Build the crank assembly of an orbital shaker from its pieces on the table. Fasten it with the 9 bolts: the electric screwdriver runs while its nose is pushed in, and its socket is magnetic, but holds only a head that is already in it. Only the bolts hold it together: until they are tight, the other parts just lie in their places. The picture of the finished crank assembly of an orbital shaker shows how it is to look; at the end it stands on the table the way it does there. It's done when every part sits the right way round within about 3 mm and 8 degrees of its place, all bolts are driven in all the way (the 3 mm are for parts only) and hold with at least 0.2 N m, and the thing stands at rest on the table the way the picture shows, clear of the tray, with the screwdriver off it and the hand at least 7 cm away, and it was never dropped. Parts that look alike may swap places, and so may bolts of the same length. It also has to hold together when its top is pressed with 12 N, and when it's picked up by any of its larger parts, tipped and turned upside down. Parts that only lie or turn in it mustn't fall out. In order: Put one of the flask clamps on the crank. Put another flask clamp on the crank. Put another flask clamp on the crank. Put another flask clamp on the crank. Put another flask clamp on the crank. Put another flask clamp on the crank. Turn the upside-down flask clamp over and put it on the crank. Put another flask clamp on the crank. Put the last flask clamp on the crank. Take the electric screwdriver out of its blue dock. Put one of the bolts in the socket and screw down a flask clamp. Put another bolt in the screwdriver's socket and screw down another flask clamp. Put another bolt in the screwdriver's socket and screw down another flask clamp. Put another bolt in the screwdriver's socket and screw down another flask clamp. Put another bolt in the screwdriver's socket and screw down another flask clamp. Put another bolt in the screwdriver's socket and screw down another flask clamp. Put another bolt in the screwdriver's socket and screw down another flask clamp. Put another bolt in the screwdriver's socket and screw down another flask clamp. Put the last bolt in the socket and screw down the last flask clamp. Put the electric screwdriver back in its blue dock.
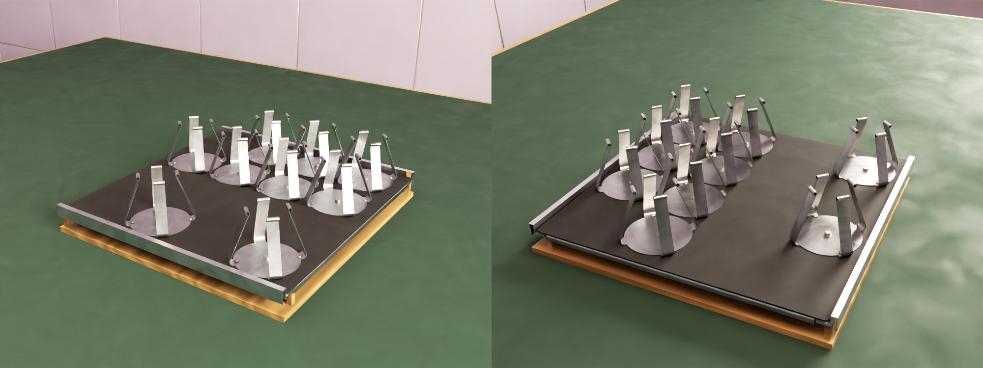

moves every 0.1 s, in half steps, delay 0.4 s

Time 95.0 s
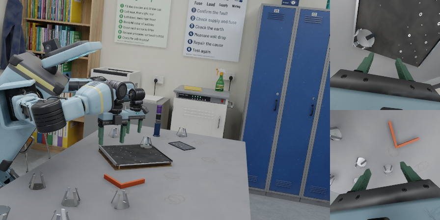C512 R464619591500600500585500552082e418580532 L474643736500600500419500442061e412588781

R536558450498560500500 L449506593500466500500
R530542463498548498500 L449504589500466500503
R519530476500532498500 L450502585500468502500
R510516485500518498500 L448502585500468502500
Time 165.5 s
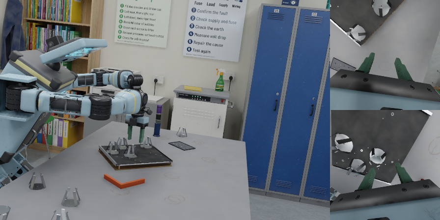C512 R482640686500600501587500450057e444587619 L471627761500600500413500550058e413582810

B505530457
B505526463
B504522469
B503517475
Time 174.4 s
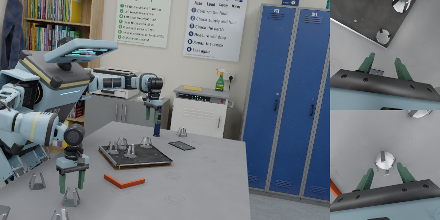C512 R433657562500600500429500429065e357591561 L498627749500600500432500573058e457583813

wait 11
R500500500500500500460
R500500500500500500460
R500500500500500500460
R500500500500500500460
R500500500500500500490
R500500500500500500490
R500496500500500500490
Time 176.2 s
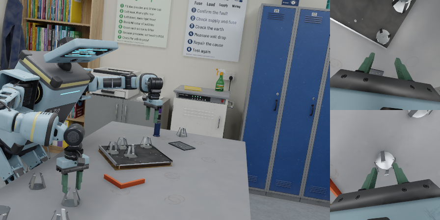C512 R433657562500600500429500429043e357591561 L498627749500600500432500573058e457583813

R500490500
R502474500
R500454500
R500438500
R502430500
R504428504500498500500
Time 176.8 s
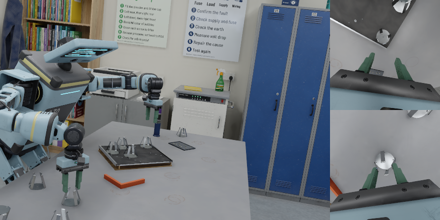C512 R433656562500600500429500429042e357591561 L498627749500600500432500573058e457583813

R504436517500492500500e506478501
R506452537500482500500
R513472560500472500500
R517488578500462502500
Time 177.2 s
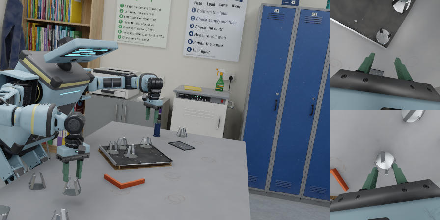C512 R433646562501600500429500429042e356588561 L498627749500600500432500573058e457583813

R522490591500456500500
R523494597500452500500
R523498597500452500500
R523500597502452500500e555496512
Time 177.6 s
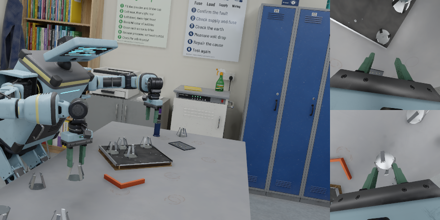C512 R435634570501600500439500421042e358585561 L498627749500600500432499573058e457582813

R523502597502452500500
R523502597500452500500
R523504597500452500500
R523504599502452500500
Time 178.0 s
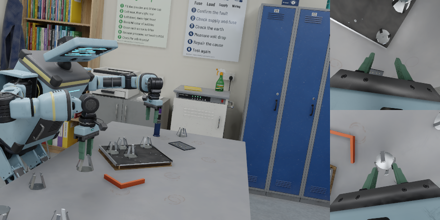C512 R440632590501600499469499405042e368585563 L498627749500600500432500573058e457582813

R520504603502452500500e572498537
R520502607500452500500
R522500607500452498500
R520502605500452500500
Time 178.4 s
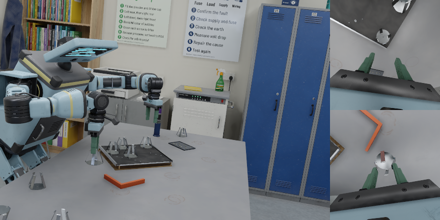C512 R445633611501600499505499400042e382585567 L498627749500600500432500573058e457582813

R518500603502452500500
R519500599502452500500e565496562
R521502599500452498500
R523502597500452498500
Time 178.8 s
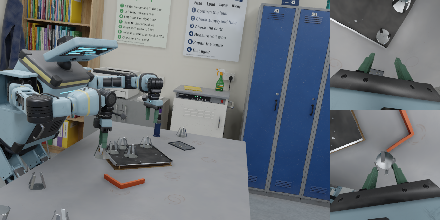C512 R449634634501600500540499408042e398585577 L498627749500600500432499573058e457582813

R523502597500452500500
R521498595500454500500
R518496589500458500500
R514498574502466498500
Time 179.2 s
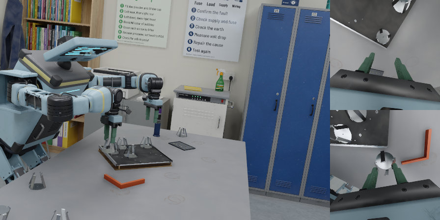C512 R453634653500600500567500426042e413585591 L498627749500600500432500573058e457581813

R510498552502478498500
R505500527500488500500
R501500510
R500500502
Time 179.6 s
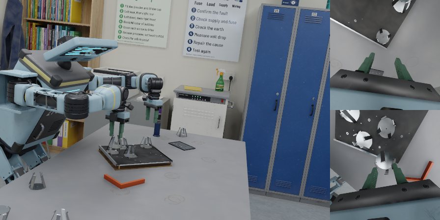C512 R458634676500600500590500457042e424585607 L498627749500600500432499573058e457582813

hold
hold
hold
hold
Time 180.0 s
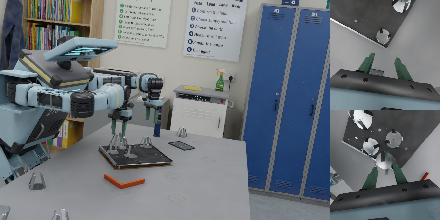C512 R460634684501600500595499467042e427585614 L498627749500600500432500573058e457582813

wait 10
R500502502
R500508502
R500518502500498500500
R502530502
R502540504
R500546504
R500544502
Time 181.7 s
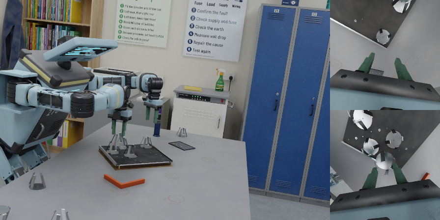C512 R460634684501600500594499467042e427585614 L498627749500600500432500573058e457582813

R500536502
R500524500
R500512500
R500506500
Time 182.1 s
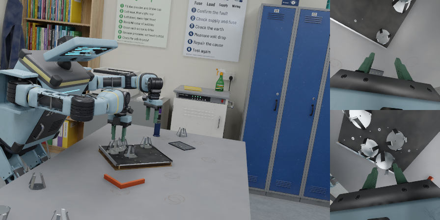C512 R460642684500600500595500468042e427590615 L498627749500600500432500573058e457582813

hold
hold
hold
hold
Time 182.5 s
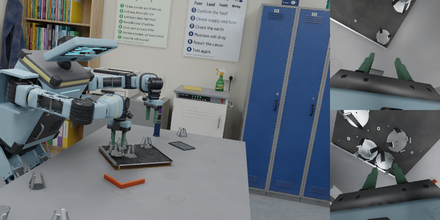C512 R460648685501600500595499468042e427593615 L498627749500600500432500573058e457582813

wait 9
R500502502
R502506502
R502508500
R500506500
R500506500
R500506500
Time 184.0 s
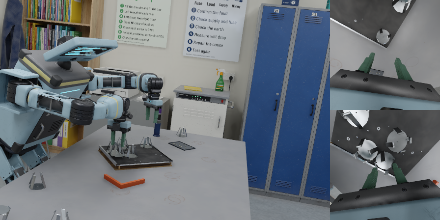C512 R460649685501600500595499468042e427593615 L498627749500600500432500573058e457582813

R500504500
hold
R500502500
hold
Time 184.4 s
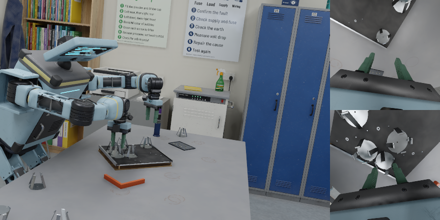C512 R460650685500600500595500468042e427594615 L498627749500600500432500573058e457582813

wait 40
R500502500500500500515
hold
hold
hold
R500498500
R500490500
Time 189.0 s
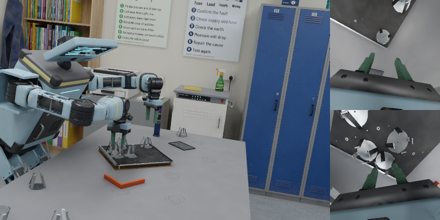C512 R460650685500600500595500468049e427594615 L498627749500600500432500573058e457582813

R500480498
R501468494500502500500
R500462486500506500500
R496462465500516500500e490474469
R493472441500528500504
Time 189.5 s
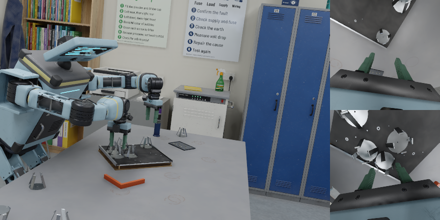C512 R460650685500600500595500468057e427594615 L498627749500600500432500573058e457582813

R487486422500538500500
R484496410500546500500
R485500402500552500500
R488504398500552500500
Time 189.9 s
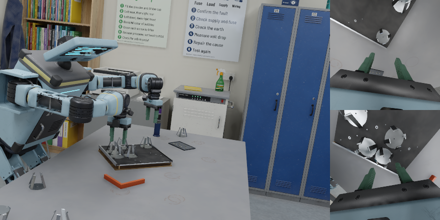C512 R460642681501600500593499463057e426589612 L498627749500600500432500573058e457582813

R486504394500552500500
R484504391500552500500
R484500395500552502503e435494438
R486498398500554502500
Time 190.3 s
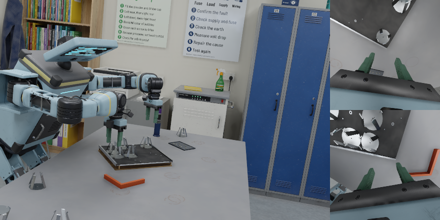C512 R457641662501600500575499434061e417589596 L498627749500600500432500573058e457582813

R488500398498552500497
R486502396498552500497
R486502394500552500500
R486500396500552500500
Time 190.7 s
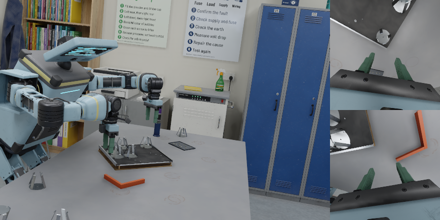C512 R453641639501600500544500410063e403589580 L498627749500600500432500573058e457582813

R484502399500552500500
R484504397498554500500e440492475
R484506395498552500504
R486504394500552500500
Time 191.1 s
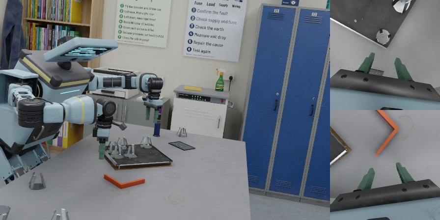C512 R450641616501600500506500400061e388589571 L498627749500600500432500573058e457582813

R488506394500552500500
R490504396500552500500
R486504398500552500500
R482504399498552500500
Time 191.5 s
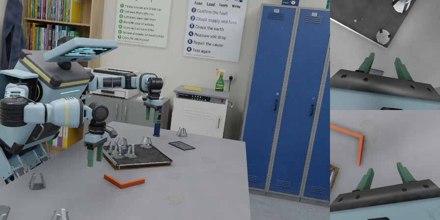C512 R447642594501600499467500406065e375588565 L498627749500600500432500573058e457582813

R482504395498554500503
R484502395500554500500e488492497
R486500396500552500496
R486500394498552500497
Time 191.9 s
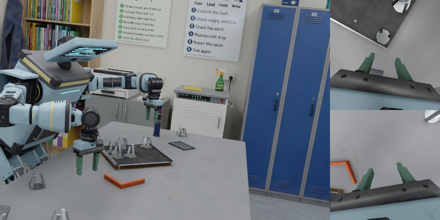C512 R444643572501600500433501426065e367588563 L498627749500600500432500573058e457582813

R486504392498552500500
R486508394500550500500
R489508404500546500500
R493506423498540500500
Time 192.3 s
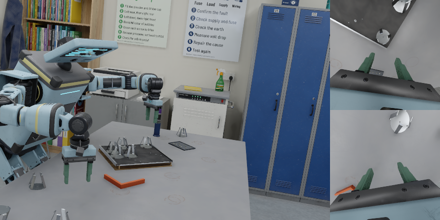C512 R440643549501600500409501458065e364588562 L498627749500600500432500573058e457582813

R494504447498528500500
R496502469498516500500
R497502488
hold
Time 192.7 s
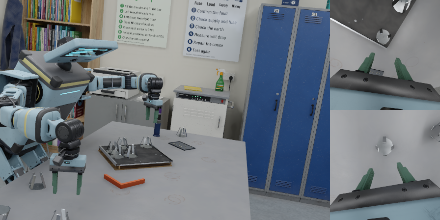C512 R437645526501600500400501494065e369588563 L498627749500600500432500573058e457582813

hold
hold
hold
hold
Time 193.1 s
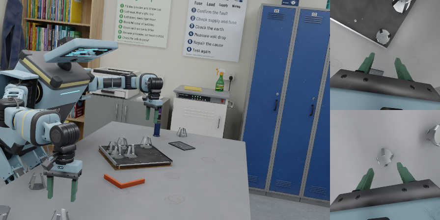C512 R435645519501600500400501509065e373589564 L498627749500600500432500573058e457582813

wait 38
R502506500
R502512498
R502524498500502500500
R500532496
R502536498
R502536500
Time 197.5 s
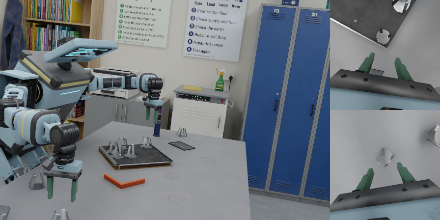C512 R435645519501600499400501509065e373589564 L498627749500600500432500573058e457582813

R502530500
R500522500
R498514500
R498510500
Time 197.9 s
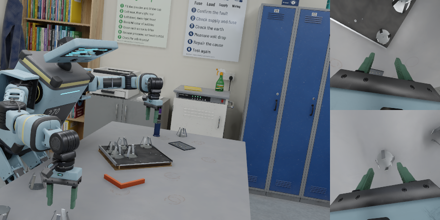C512 R436652518501600499400501510065e375591565 L498627749500600500432500573058e457582813

hold
hold
hold
hold
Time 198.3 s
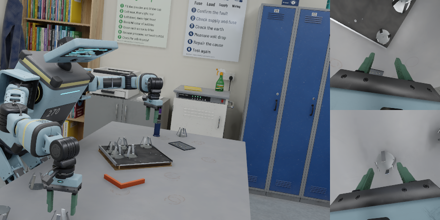C512 R436657518501600499400501509065e376594565 L498627749500600500432500573058e457582813

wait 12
R500500500500500500460
R500500500500500500460
R500500500500500500460
R500500500500500500460
R500500502500500502490
